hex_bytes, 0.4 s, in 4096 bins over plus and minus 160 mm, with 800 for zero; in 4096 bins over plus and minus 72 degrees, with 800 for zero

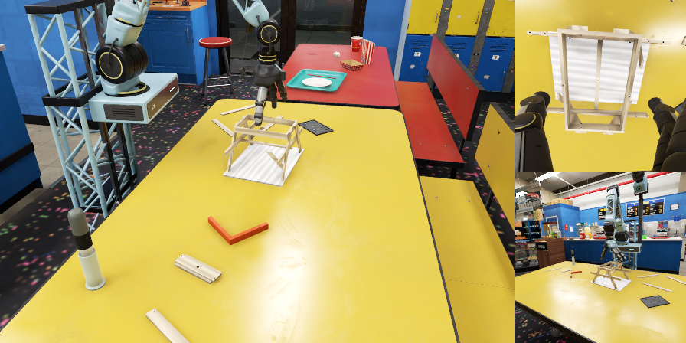R 30 520 1366, -1 100 1, 34 0 94, 152, tips 0 -90 176, 30 125 157, 0 88 178, -30 124 157. Base. Camera 729, 0 49 87, 100 1 0

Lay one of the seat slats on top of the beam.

7DF9DE8058048027082ED80089980680080080080074F805800800800800800800
